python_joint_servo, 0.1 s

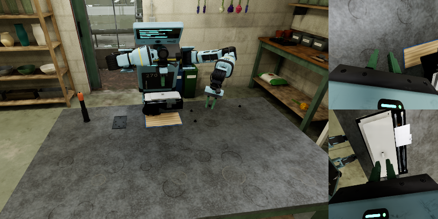R joints 136 12 -80 101 -73 99 0, 408 14 1045, 1 0 -100, 100 4 1, 16. L joints 146 53 -119 94 -69 69 13, 566 300 944, 12 -20 -97, -39 -91 14, 28. Torso joints 369. Base. Camera 1584 -87 1593, -84 8 -54, 9 100 0
right.servo_j([2.367, 0.201, -1.405, 1.761, -1.266, 1.730, -0.006])
right.gripper.move(0.016)
left.servo_j([2.548, 0.917, -2.079, 1.645, -1.213, 1.199, 0.225])
left.gripper.move(0.028)
torso.move(0.369)
base.move(0.000, 0.000, 0.000)

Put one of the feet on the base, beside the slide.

left.servo_j([2.530, 0.902, -2.132, 1.764, -1.296, 1.160, 0.470])
